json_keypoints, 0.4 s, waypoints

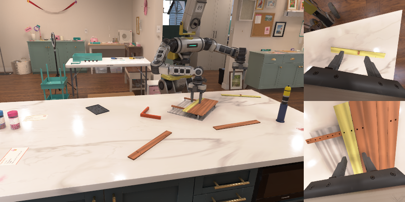R 459 -253 51, 0 0 -100, 91 41 0, 46. L 400 260 143, 1 0 -100, 71 71 0, 62. Base. Camera 1482 -1288 559, -79 52 -34, 54 84 2
{"right": {"points": [458.9, -253.1, 171.0, 428.6, -266.7, 51.0, 489.1, -239.4, 51.0]}, "left": {"points": [399.3, 260.2, 263.4, 429.2, 288.8, 143.5, 370.9, 230.7, 143.4]}, "base": [0.0, 0.0, 0.000]}

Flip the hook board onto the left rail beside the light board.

{"right": {"points": [459.0, -253.2, 173.9, 428.8, -266.8, 53.9, 489.0, -239.6, 53.9]}, "left": {"points": [400.3, 260.5, 262.4, 437.2, 294.8, 142.5, 364.9, 225.2, 142.3]}, "base": [-0.1, -0.1, 0.000]}
